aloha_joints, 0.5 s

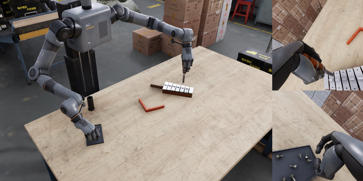R joints -14 38 -2 105 38 -44 2, 495 -406 35, 10 5 -99, 99 8 10, 3, tips 17 33 108, 25 60 109, 6 44 75, -13 40 67. L joints 32 61 -27 96 78 -64 -18, 622 298 214, -1 3 -100, -72 69 3, 21, tips 17 -29 123, 25 -66 124, 6 -67 124, -14 -43 56. Torso joints 702. Base. Camera 1246 -891 991, -53 60 -59, 75 66 -1
[0.555, 1.072, -0.463, 1.683, 1.364, -1.120, -0.313, 0.22, 0.017, -0.029, 0.123, 0.025, -0.066, 0.124, 0.006, -0.067, 0.124, -0.014, -0.043, 0.056, -0.247, 0.670, -0.036, 1.829, 0.668, -0.766, 0.036, 0.03, 0.017, 0.033, 0.108, 0.025, 0.060, 0.109, 0.006, 0.044, 0.075, -0.013, 0.040, 0.067, 0.702, 0.000, 0.000, 0.000]

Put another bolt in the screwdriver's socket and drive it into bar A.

[0.563, 1.059, -0.438, 1.507, 1.450, -1.129, -0.522, 0.07, 0.021, -0.058, 0.111, 0.025, -0.054, 0.120, 0.005, -0.051, 0.116, -0.013, -0.043, 0.057, -0.247, 0.657, -0.048, 1.802, 0.655, -0.735, 0.022, 0.03, 0.017, 0.033, 0.108, 0.025, 0.060, 0.108, 0.006, 0.044, 0.074, -0.013, 0.040, 0.067, 0.702, 0.000, 0.000, 0.000]
